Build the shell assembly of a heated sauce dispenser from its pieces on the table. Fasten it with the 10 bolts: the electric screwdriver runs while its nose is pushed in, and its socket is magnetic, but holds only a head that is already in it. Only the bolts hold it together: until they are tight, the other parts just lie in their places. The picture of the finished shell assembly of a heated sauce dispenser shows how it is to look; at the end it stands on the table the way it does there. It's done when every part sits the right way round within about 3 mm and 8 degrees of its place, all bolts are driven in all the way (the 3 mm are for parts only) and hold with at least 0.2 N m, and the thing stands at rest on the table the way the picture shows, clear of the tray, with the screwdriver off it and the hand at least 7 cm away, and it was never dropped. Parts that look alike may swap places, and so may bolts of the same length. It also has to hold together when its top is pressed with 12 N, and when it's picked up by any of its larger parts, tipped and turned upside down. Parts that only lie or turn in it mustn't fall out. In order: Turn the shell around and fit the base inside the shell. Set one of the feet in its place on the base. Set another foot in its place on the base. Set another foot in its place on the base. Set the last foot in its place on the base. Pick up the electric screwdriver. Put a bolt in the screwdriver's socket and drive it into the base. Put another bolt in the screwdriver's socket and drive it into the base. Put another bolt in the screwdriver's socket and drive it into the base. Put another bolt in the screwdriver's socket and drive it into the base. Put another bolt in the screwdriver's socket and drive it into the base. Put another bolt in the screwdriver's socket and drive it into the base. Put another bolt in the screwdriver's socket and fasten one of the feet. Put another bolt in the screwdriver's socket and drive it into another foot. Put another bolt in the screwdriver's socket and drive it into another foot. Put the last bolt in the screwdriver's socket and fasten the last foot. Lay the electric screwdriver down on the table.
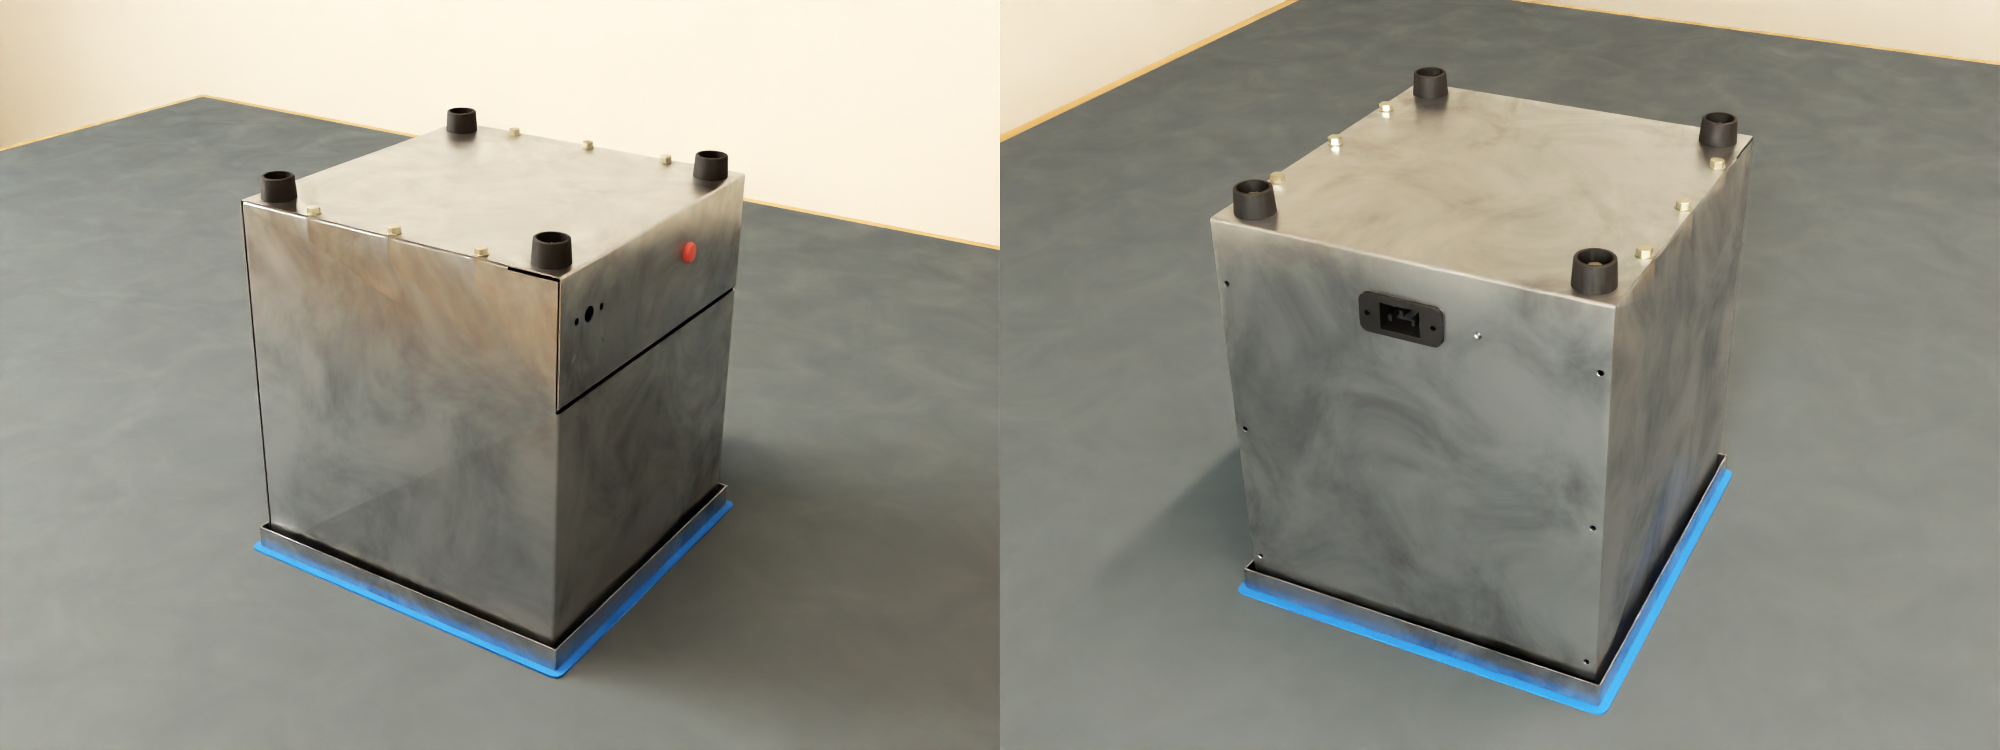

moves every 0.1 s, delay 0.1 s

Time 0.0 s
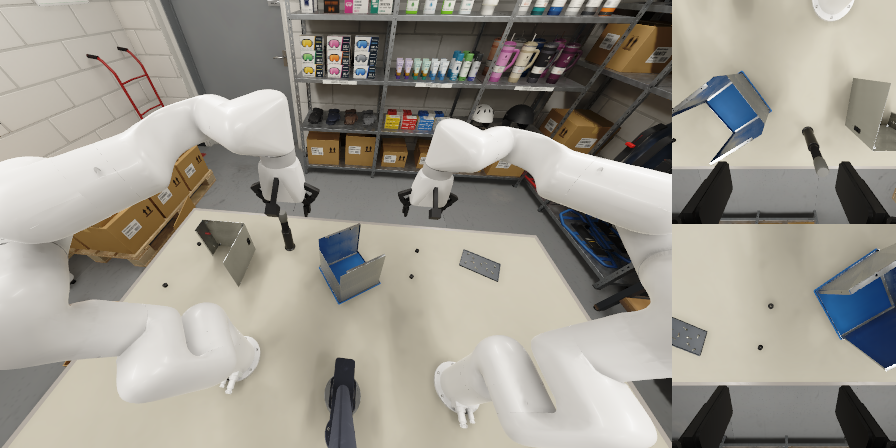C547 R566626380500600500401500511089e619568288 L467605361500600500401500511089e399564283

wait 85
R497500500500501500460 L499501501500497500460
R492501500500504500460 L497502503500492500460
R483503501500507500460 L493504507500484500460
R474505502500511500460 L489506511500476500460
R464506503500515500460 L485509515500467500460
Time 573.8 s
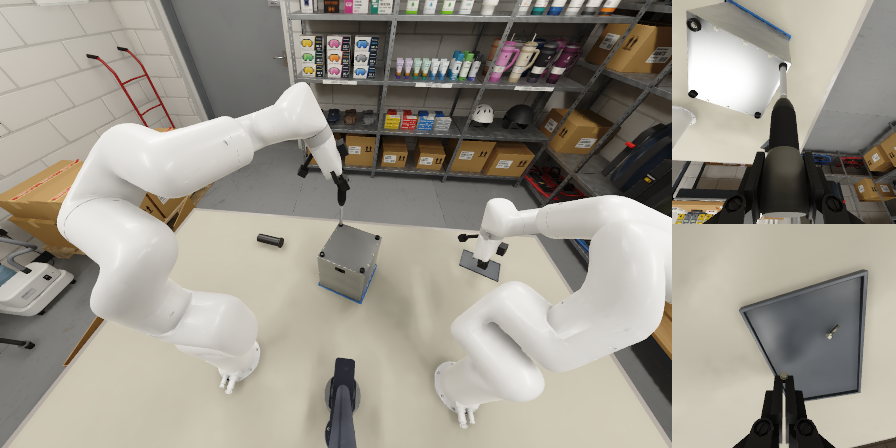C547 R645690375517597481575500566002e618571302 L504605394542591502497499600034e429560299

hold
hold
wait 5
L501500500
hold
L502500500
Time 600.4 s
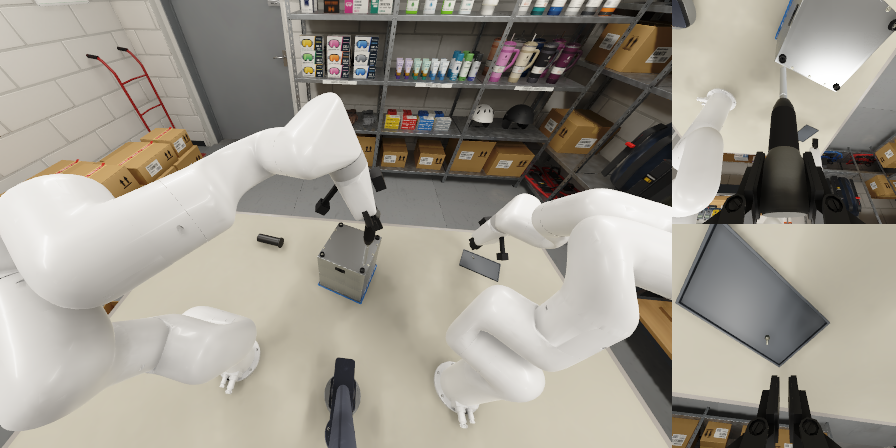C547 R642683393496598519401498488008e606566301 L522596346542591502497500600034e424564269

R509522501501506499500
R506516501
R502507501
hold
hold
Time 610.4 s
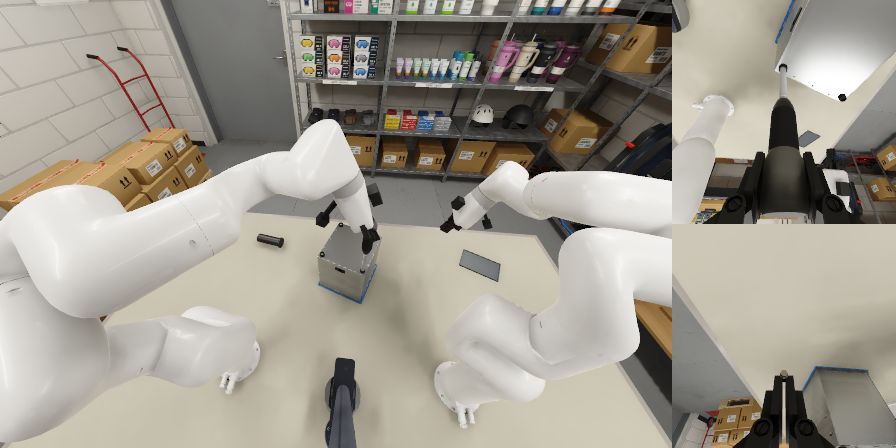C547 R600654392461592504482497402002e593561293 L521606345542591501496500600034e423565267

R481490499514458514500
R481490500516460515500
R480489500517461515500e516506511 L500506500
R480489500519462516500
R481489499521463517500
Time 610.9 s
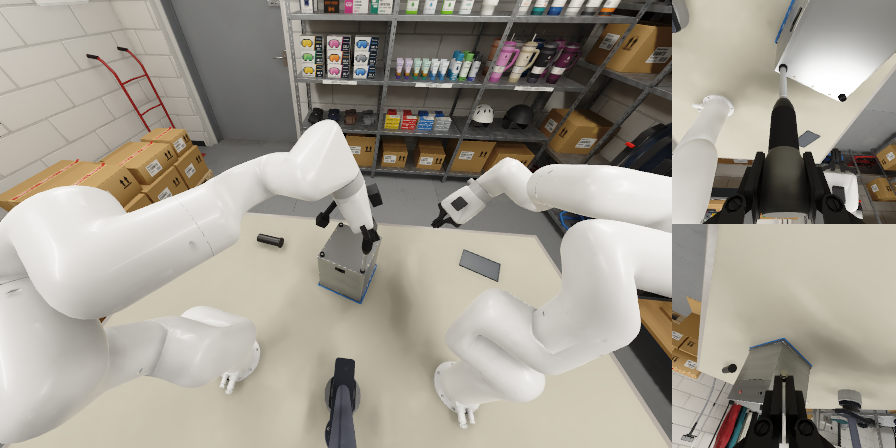C547 R589648392441581492550528418002e599564298 L521607345542591502497500600034e423565267

R481490499522465519500
R480490499523467519500
R481490499525468520500 L500506500
R480489500527469521500
R480490500527471522500
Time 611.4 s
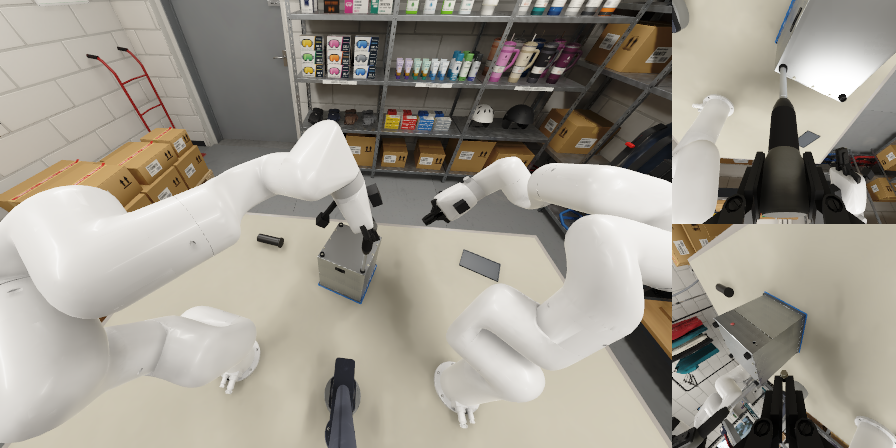C547 R579643391425563481566572479002e606567304 L521607345542591502497500600034e423565267

R480490499528473522500
R480490499530475523500
R479490498531476525500e519513509 L500506500
R480491497531478525500
R480493497531481525500 L500506499
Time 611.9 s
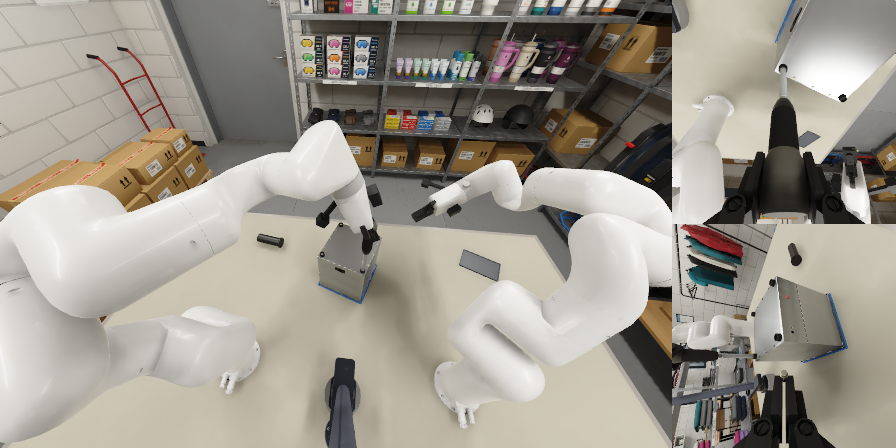C547 R568637390414542471526585546002e614573309 L521607345542591501496500600034e423565267

R478494496533482527500 L500506499
R479496495534484528500
R480496494534487528500 L500506500
R480497493532489527500
R482499493530491525500 L500506500
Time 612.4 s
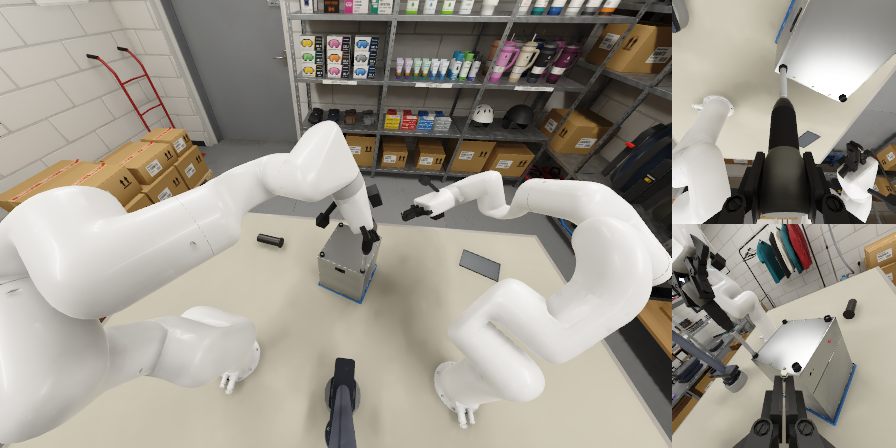C547 R557635388409518464474543587002e623580314 L521607345542591502496500600034e423565267

R485500494526494522500
R490499496518496516500
R493500497511498510500
R497500499505499505500
hold
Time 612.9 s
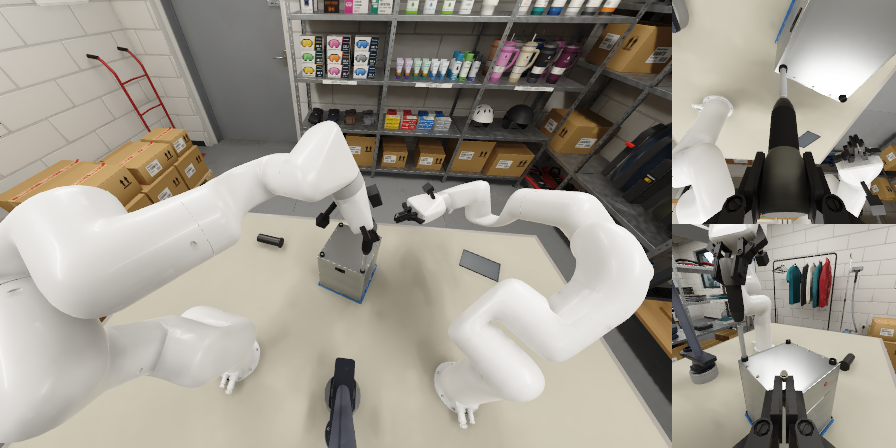C547 R552634385409504460460501591002e629587317 L521607345542591502496500600034e423565267

R500500500500500500500
hold
hold
hold
hold
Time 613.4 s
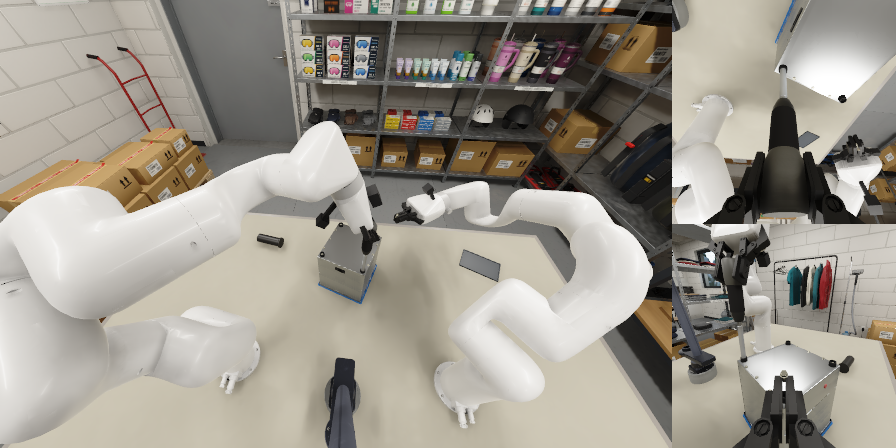C547 R551634385409503459459500591002e629588317 L521607345543590502496500600034e423565267

hold
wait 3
R495501497
R488502494 L500503499
R477502489 L500500499
R470503487 L500497500
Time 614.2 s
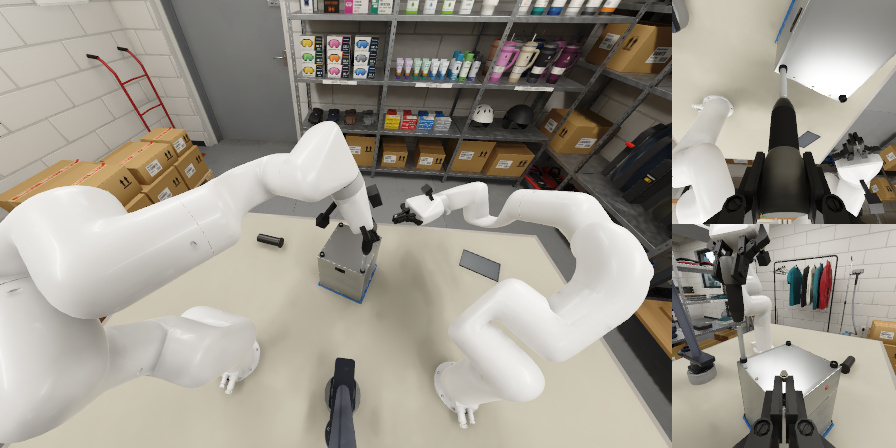C547 R549635384409503459459500591002e629587317 L521607345542591502496500600034e423565267

R460503482 L500491502
R455505480 L499482506
R455505480e490492499 L497470513
R460505482 L495468521
R469504486 L495470530
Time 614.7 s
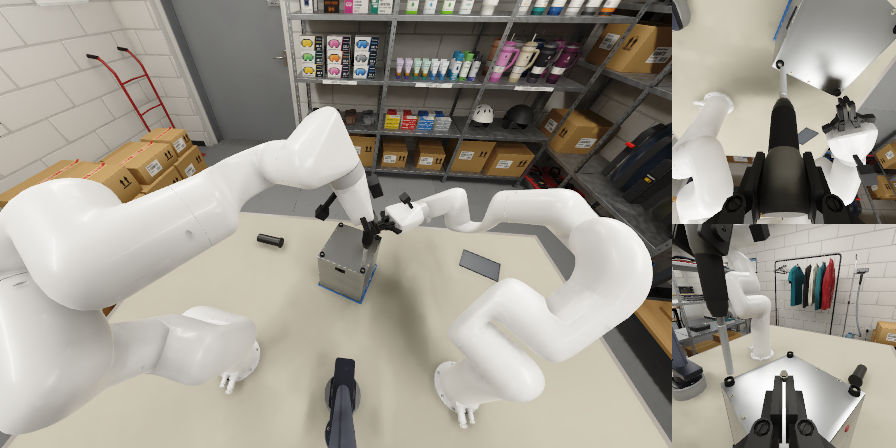C547 R529637375409503459459500591002e624583316 L521600348542591502497500600034e424564269

R474502488 L494470537
R484502494 L493473539
R490500497 L494478533
R496501499 L496484525
L497490517
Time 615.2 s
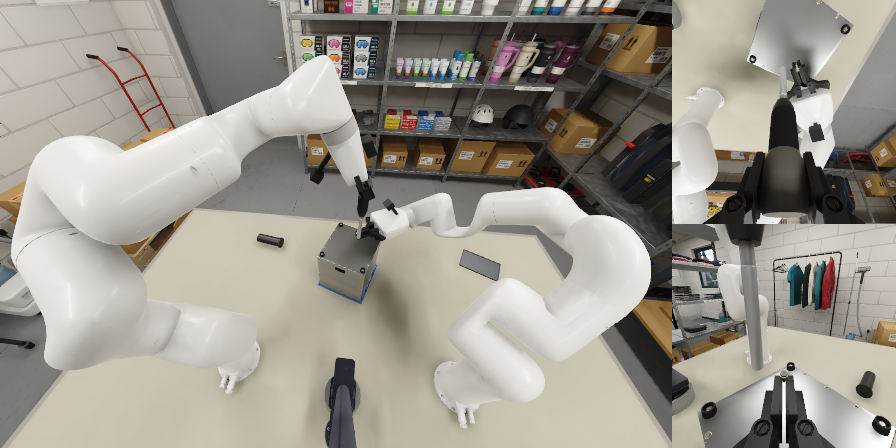C547 R518638370409503459459500591002e621581317 L518586365542591502497500600034e427560284

L499495508
L499497503
hold
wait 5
R500500500500500500508
L500501499
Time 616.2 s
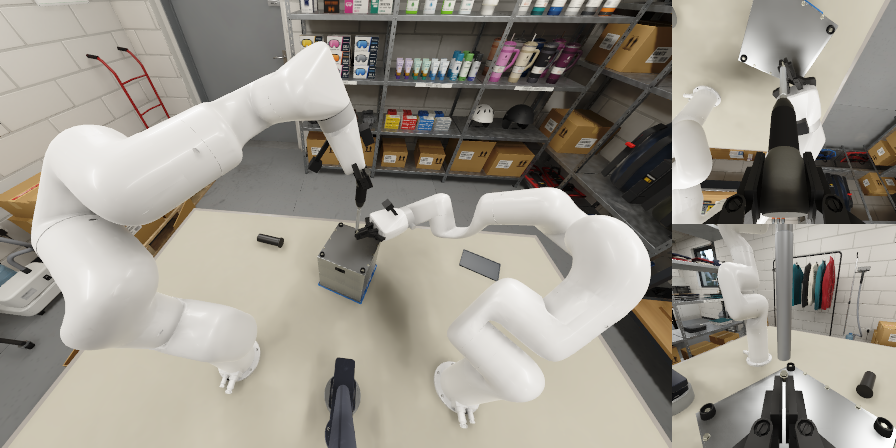C547 R517638370409503459459500591002e621581317 L517584369542591502497500600034e428560288

L500504498
L501506497
L501506497
L500505498
L500505500
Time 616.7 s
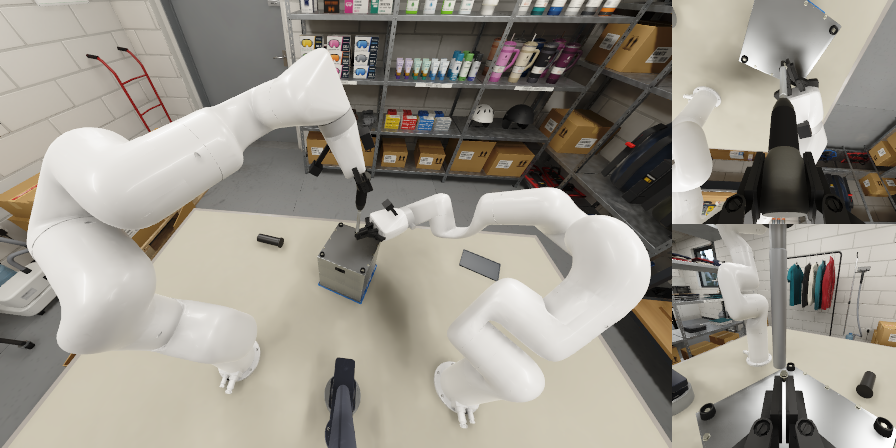C547 R517638370409503459459500591002e621581317 L517586368542591501497500600034e428560287

L500505500
L500507500
L500504500
hold
L500499501
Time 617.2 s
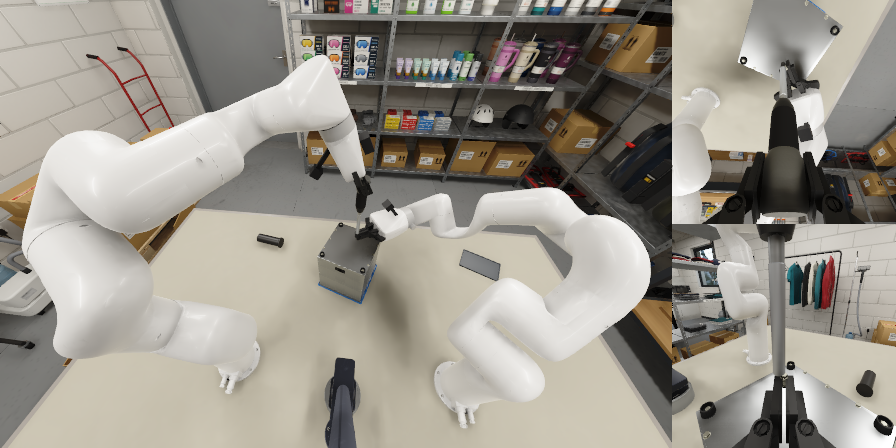C547 R518639370409504460460500591002e621581317 L517588368542591502497499600034e428560286

L500495501
L499493502
R500500500 L499493503
L499496504
hold
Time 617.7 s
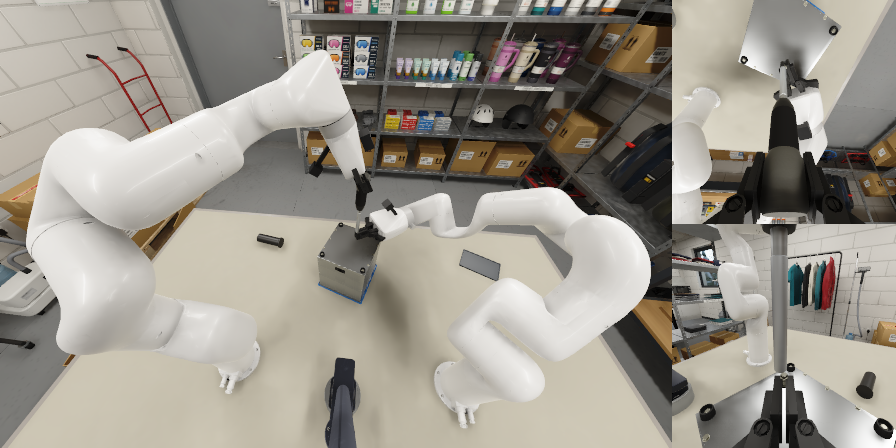C547 R517638370409503459459500591002e621581317 L517586369542591502497500600034e428560287

hold
hold
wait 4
L500501499
L500503499
L500505499
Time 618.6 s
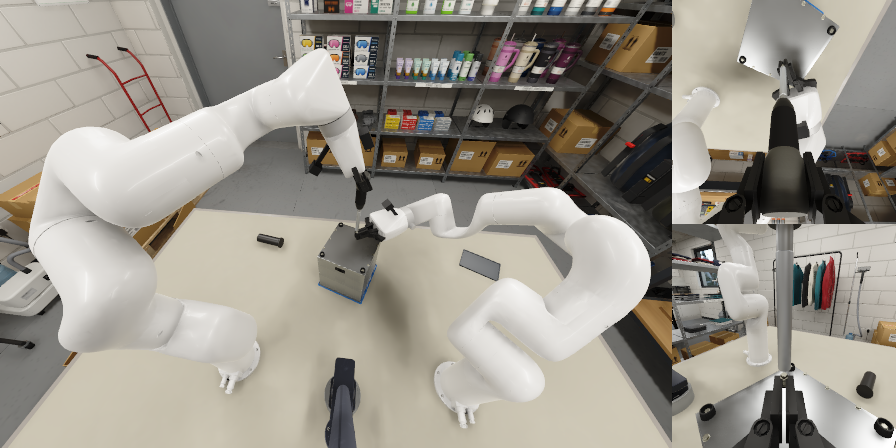C547 R517638370409503459459500591002e621581317 L517586369542591502497500600034e428560287

L500506500
L500506500
L500508500
hold
L500506500
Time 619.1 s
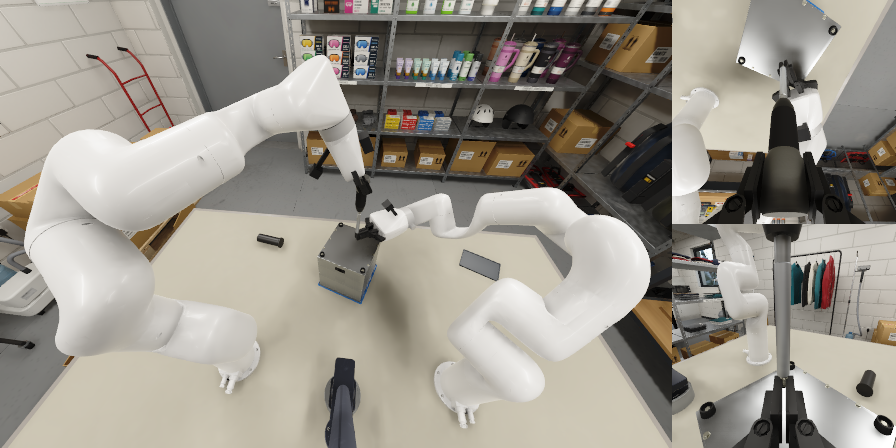C547 R517639370409504460460500591002e621581317 L517589369543590502497500600034e428560286

hold
hold
R500497500 L500503500
L500501501
L500500501
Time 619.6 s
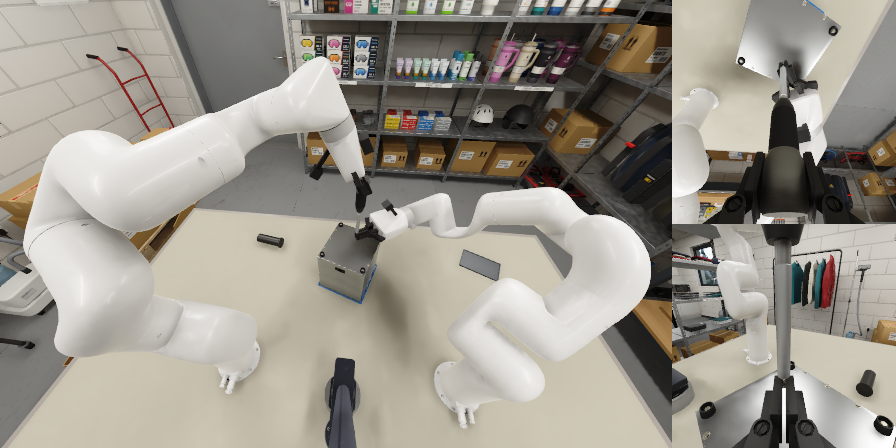C547 R517638370409504459459500591002e621581317 L517589369543590502496499600034e428560286

hold
hold
hold
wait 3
R500500500500500500514
R500500500500500500510 L500500500
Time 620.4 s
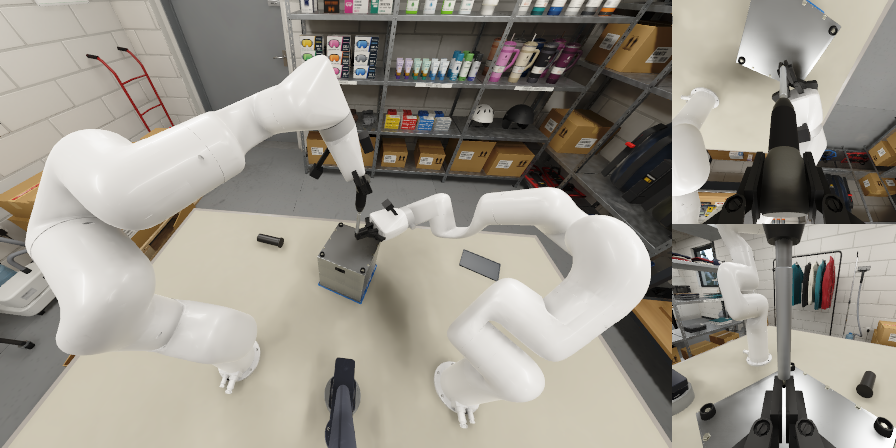C547 R517638370409503459459500591002e621581317 L517588369543590502497500600034e428560287

L500499500
L500498500
hold
hold
R501500500
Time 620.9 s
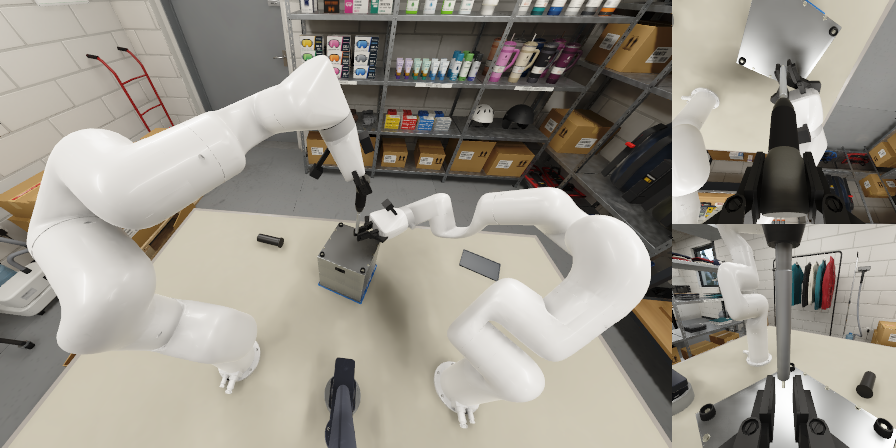C547 R517638370409503459459500591016e621581317 L517588369542591501497500600034e428560287

R505500502
R511499505
R521498510
R529497513 L501499500
R537497516500500499500 L504500502
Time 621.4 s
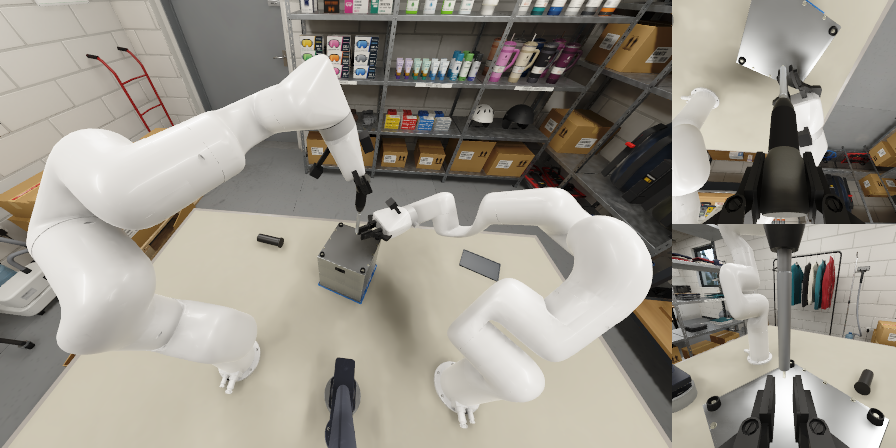C547 R522638372409504459459500591016e622581316 L517588369542591502497500600034e428560287

R541496516501500496514 L508502504
R541496517502501493500 L515504507
R537495516503502489500 L522506509500500499500
R533497514503503486500 L527508512
R532496514504504483500 L530510514501500499500
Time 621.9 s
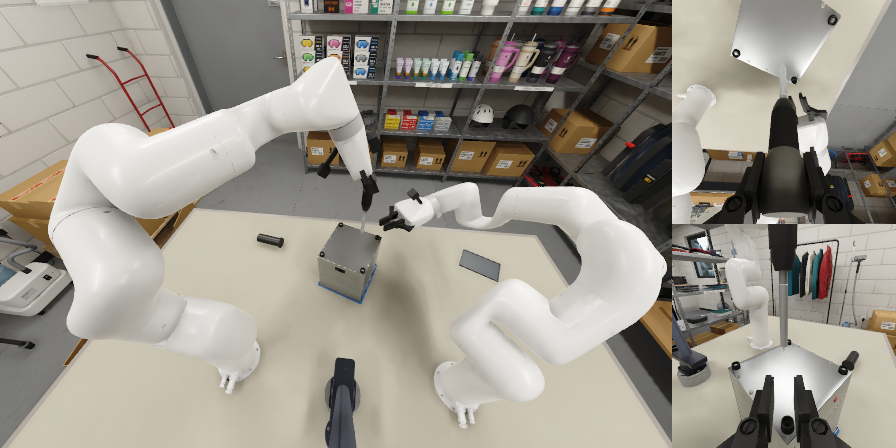C547 R541636380409513462462502592022e624580312 L523590372542591502497500600034e429560292

R530497511503504483500 L528511513501500499500
R530496512504505483500 L524510510
R530497510504505482500 L517508507
R531495510504505482500 L511506505500500499500
R530495509504505482500
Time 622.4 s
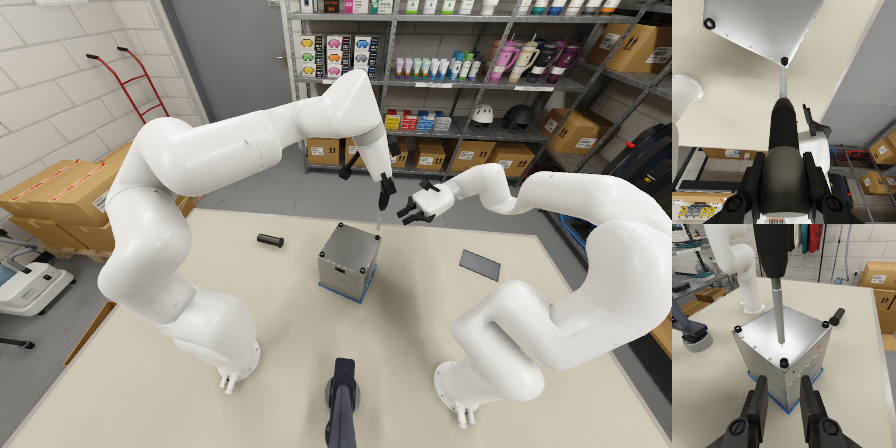C547 R558634387414543471471506596030e617571304 L536596378543590502497499600034e433561305

R532495510505505482500
R530495510505505483500
R531495511505506483500
R531496510504506483500
R529494510505506482500 L500499500
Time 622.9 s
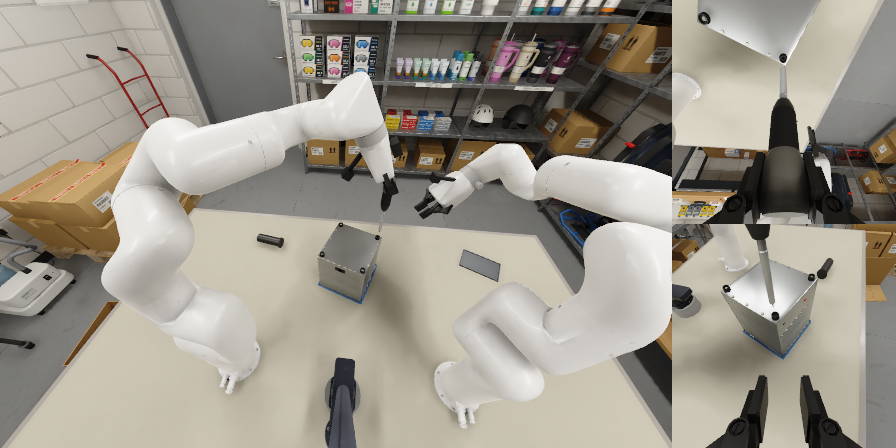C547 R574632392429569484482505598030e608566298 L537596379544590502497499600034e433561305

R527495508504506484500
R524495507504505487500
R517497505503504491500
R512498504502503494500
R504500502501501497500
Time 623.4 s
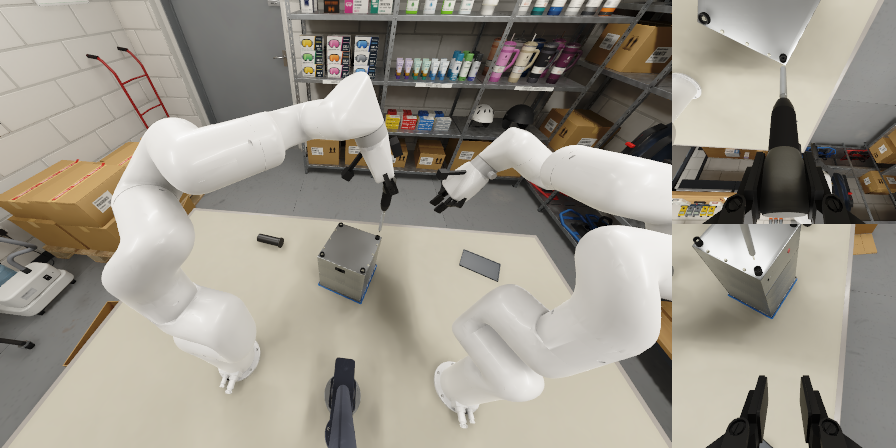C547 R587629396447585495493501600030e601563295 L537596379544590502497499600034e433561305

hold
hold
hold
hold
hold
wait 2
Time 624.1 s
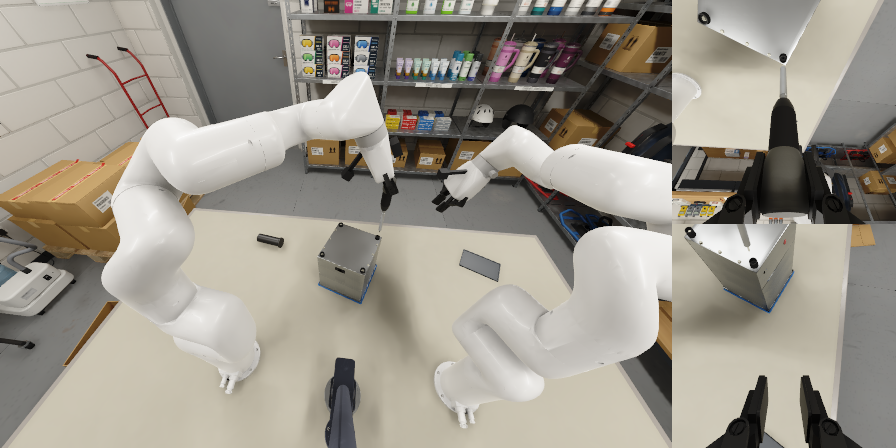C547 R588629396450586497494500600030e600563294 L537596379544590502497499600034e433561305

L500500500
L499502500
L499506500
L498510500
L498513500
L498512501
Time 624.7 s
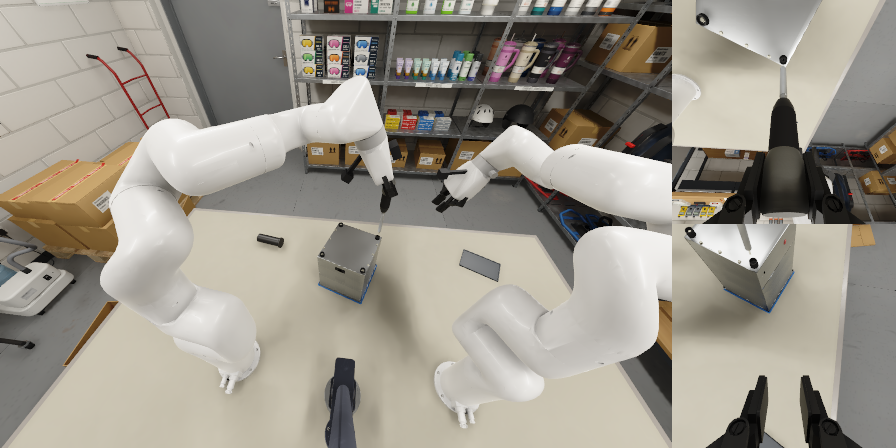C547 R588629396450586497494500600030e600563294 L537599378544590502497499600034e433561305

L499511500
L499507500
L500503499
L500501500
L500501500
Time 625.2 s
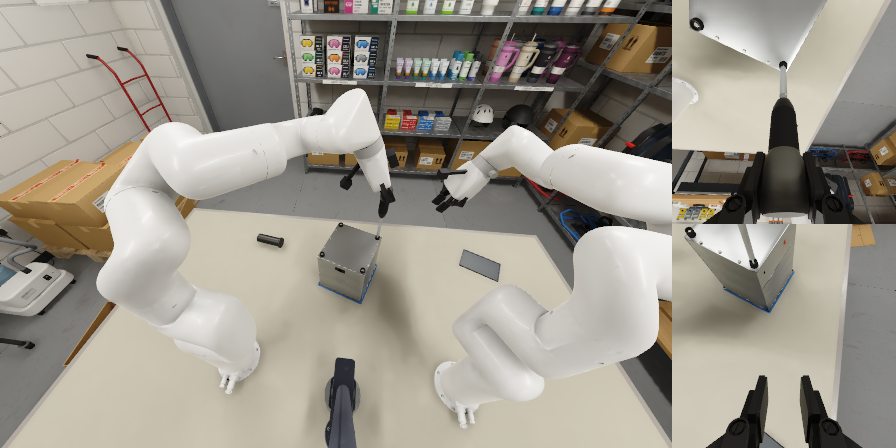C547 R588629396450586497494500600030e600563294 L536604379544590502497499600034e433561303

hold
hold
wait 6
L500500500
L500501500
L500502500
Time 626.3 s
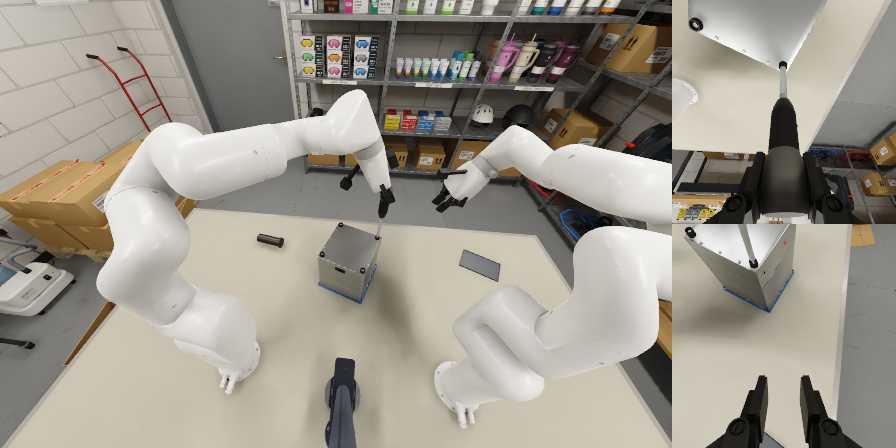C547 R588629396450586497494500600030e600563294 L536604379544590502497499600034e433561303

L499502500
L499502500
hold
hold
hold
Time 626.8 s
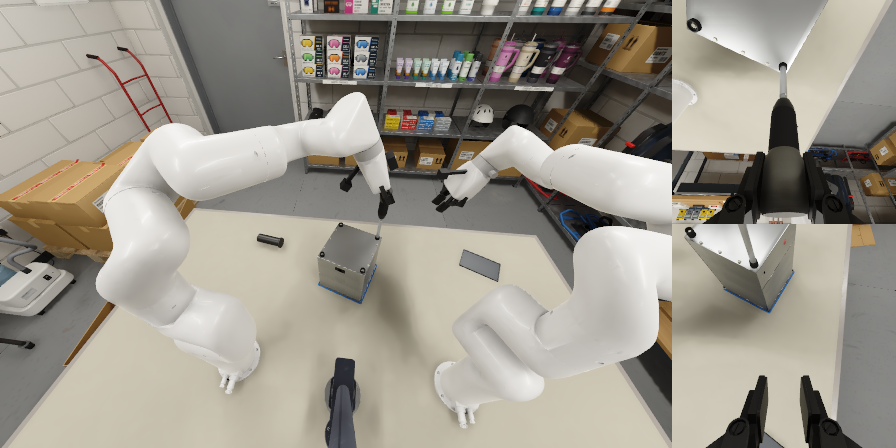C547 R588629396450586497494500600030e600563294 L536605379544590502497499600034e433561303

hold
hold
hold
hold
L500501500
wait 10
L501500500
L502500500
hold
L501500500
L500500501
L499500501
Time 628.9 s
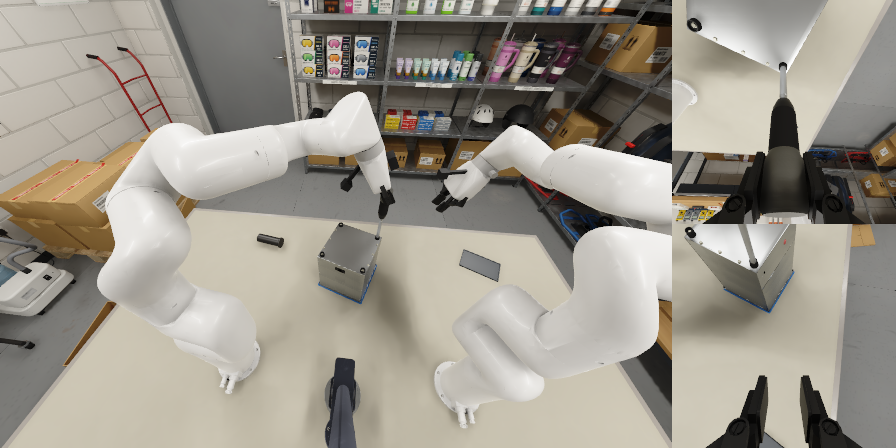C547 R588629396450586497494500600030e600563294 L537605379544590502497499600034e433561304

L499500500
L499500499
L501500498
hold
L502500499
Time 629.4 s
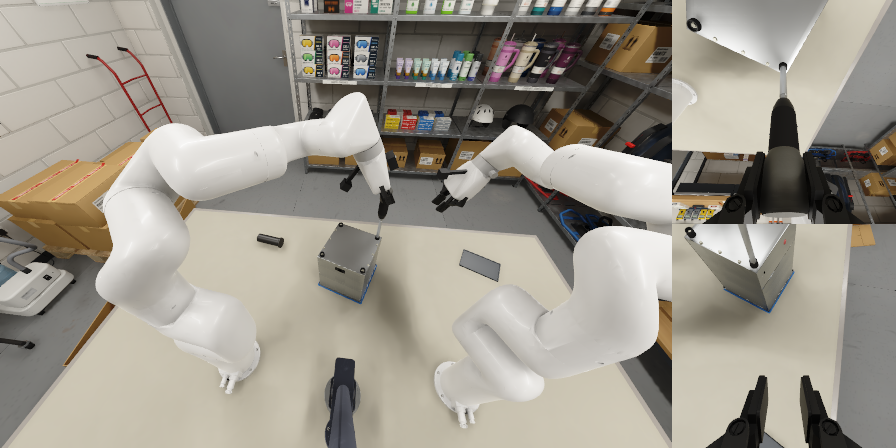C547 R588629396450586497494500600030e600563294 L536605378544590502497499600034e433561303

L502500501
L501500502
hold
L499500500
L499500499
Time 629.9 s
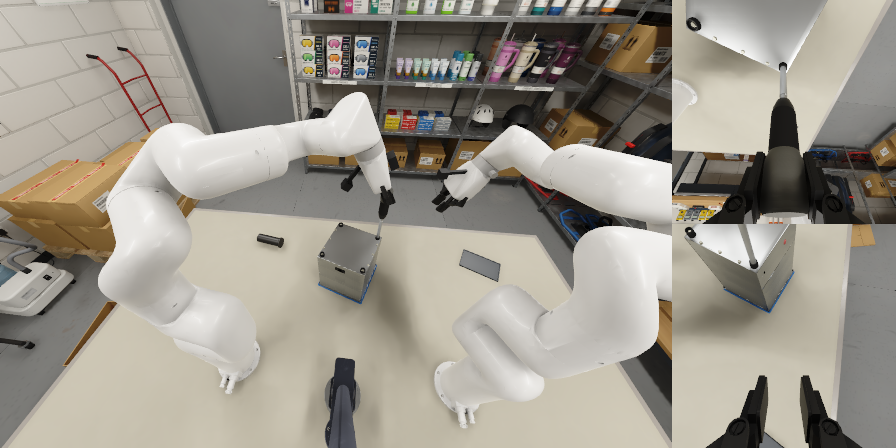C547 R588629396450586497494500600030e600563294 L537605379544590502497499600034e433561304

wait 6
L500501500
L500502500
L500504500
L500505500
L500506500
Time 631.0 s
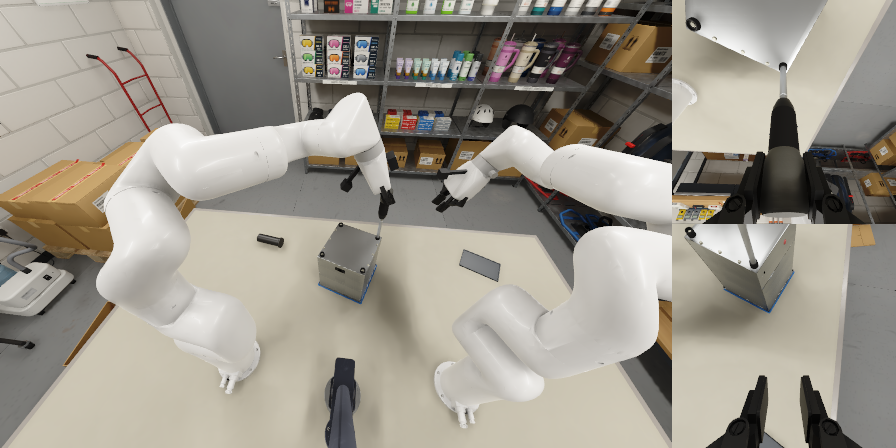C547 R588629396450586497494500600030e600563294 L537606379544590502497499600034e433561303

L500506500
L500507500
hold
hold
hold
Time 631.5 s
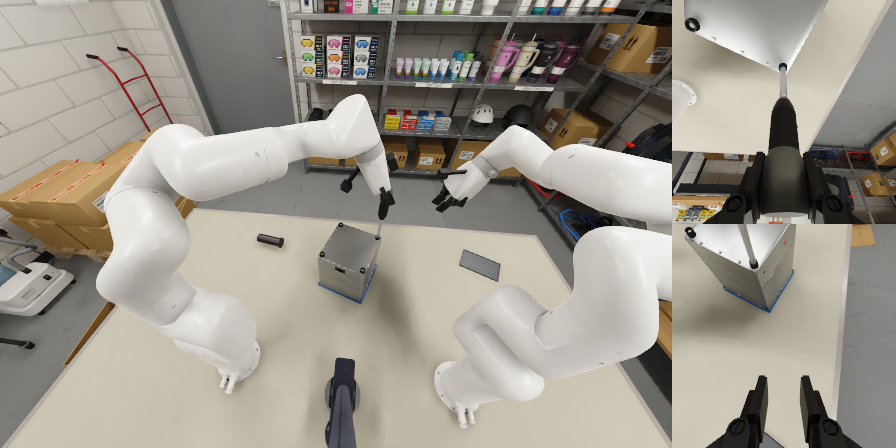C547 R588629396450586497494500600030e600563294 L537606379544590502497499600034e433561303

hold
hold
hold
hold
hold
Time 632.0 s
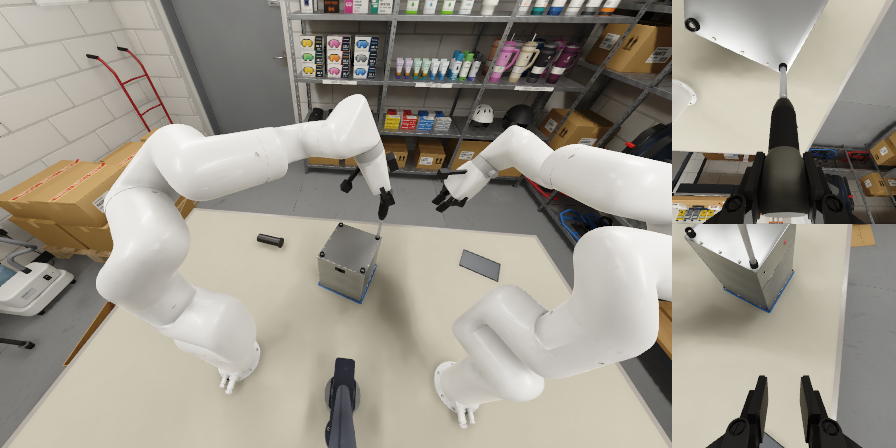C547 R588629396450586497494500600030e600563294 L537606379544590502497499600034e433561303

L500506500
hold
hold
hold
hold
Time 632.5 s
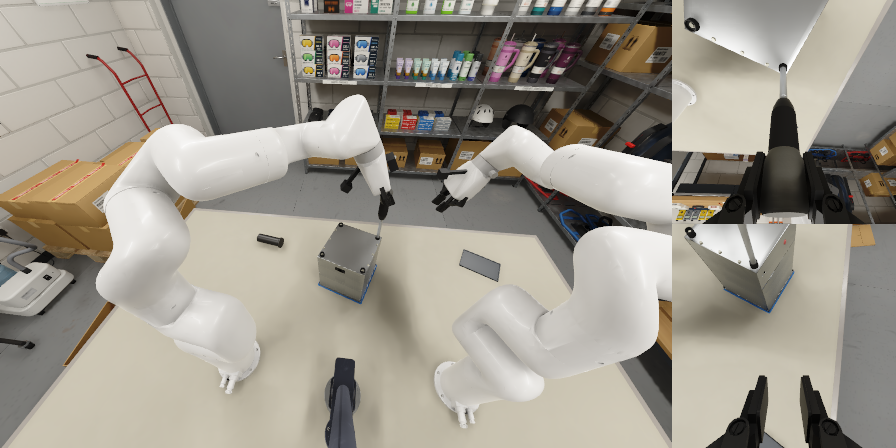C547 R588629396450586497494500600030e600563294 L537606379544590502497499600034e433561303

hold
L500506500
hold
hold
hold
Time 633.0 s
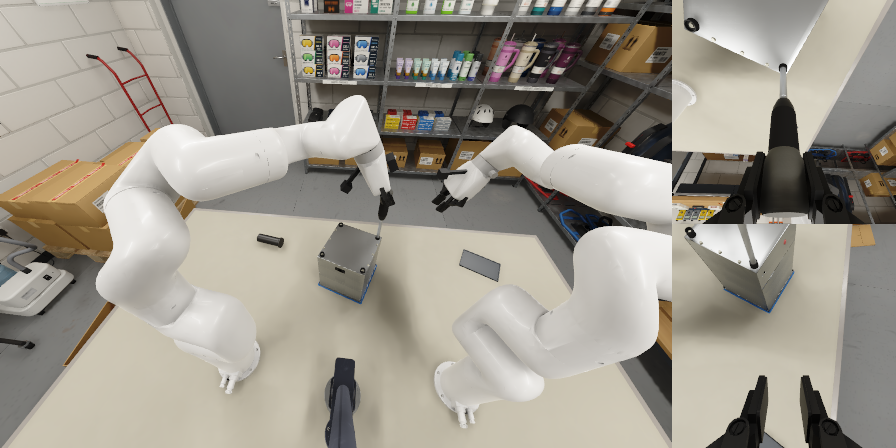C547 R588629396450586497494500600030e600563294 L537607379544590502497499600034e433561303

hold
hold
hold
L500506500
hold
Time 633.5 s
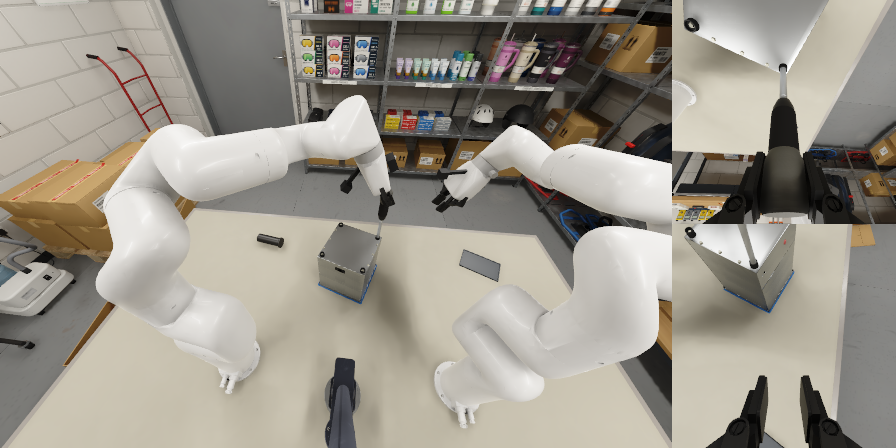C547 R588629396450586497494500600030e600563294 L537607379544590502497499600034e433561303

hold
hold
L500506500
hold
hold
